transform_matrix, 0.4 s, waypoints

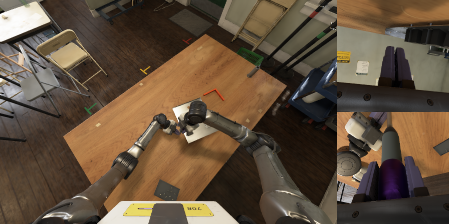R 360 -80 276, -15 24 -96, -86 -51 1, 36. L 369 -66 69, -42 -72 -55, 86 -50 0, 2. Base. Head 0 69. Camera 216 0 882, 36 0 -93, 0 -100 0
right matrix: 0.489 -0.859 -0.152 0.360 -0.826 -0.512 0.237 -0.080 -0.282 0.010 -0.959 0.276; gripper: 0.036
left matrix: 0.279 0.864 -0.418 0.369 0.478 -0.503 -0.720 -0.066 -0.833 0.001 -0.553 0.069; gripper: 0.002
base: 0.000 0.000 0.000
head: 0.002 1.200

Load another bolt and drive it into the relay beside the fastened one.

right matrix: 0.868 -0.422 -0.260 0.360 -0.407 -0.906 0.112 -0.081 -0.283 0.008 -0.959 0.277; gripper: 0.001
left matrix: 0.278 0.864 -0.420 0.369 0.475 -0.503 -0.722 -0.066 -0.835 0.001 -0.551 0.070; gripper: 0.000
